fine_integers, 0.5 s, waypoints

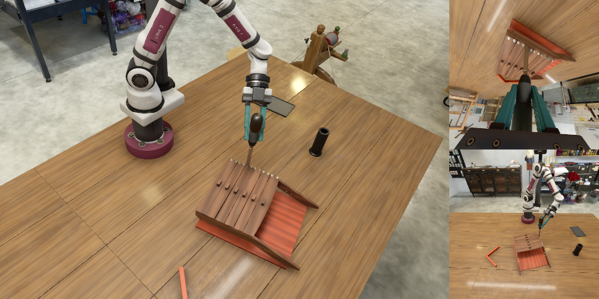R 357 101 207, 46 -55 -70, 77 64 0, 29. Camera 682 -484 829, -41 56 -72, 75 65 8
35740,10088,20728,10095,21627,-4296,2898

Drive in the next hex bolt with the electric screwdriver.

35751,10187,20512,10082,21587,-4281,4
